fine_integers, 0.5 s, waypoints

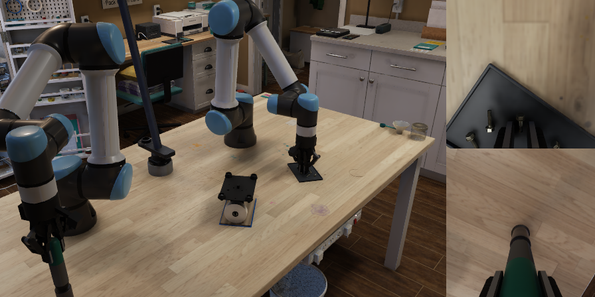R 409 -626 212, 0 0 -100, 42 -91 0, 35. L 444 363 29, 0 0 -100, -100 0 0, 13. Camera 1244 -912 855, -62 64 -45, 72 69 -2
40863,-62633,21182,30662,6824,-28,3483,44425,36299,2886,-22208,22205,65,1304

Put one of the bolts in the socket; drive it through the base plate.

40834,-62602,21143,30663,6818,-153,2501,44425,36294,2891,-22207,22201,66,4
